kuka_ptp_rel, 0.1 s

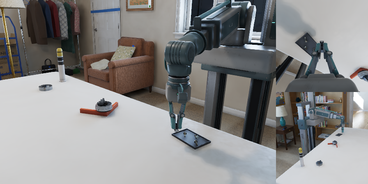R joints -10 78 31 31 0 -78 -36, 553 85 81, 0 1 -100, 72 -70 -1, 7. Torso joints 688. Base. Camera 1106 475 405, -66 -68 -31, -72 70 0

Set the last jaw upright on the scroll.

PTP_REL {A1 2.37, A2 0.37, A3 -1.1, A4 -1.1, A5 -0.04, A6 -0.38, A7 -6.85}
GRIP(0.0)
